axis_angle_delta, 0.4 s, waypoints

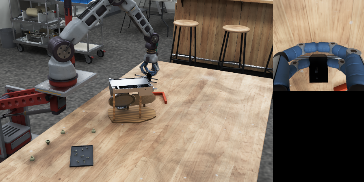R 657 462 51, 0 0 -100, 100 -10 0, 0, tips 18 -8 130, 18 3 130, -18 24 130, -18 -25 130. Base. Camera 1390 -1455 825, -36 84 -40, 91 41 2

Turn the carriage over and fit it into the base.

position: 0.0 -0.1 1.5; rotation: -0.95 0.30 0.06 0.2; gripper: 0.0; thumb: 0.0 0.5 -0.3; index: 0.0 -0.8 -0.5; middle: 0.0 -0.9 -0.3; ring: 0.0 0.9 -0.3
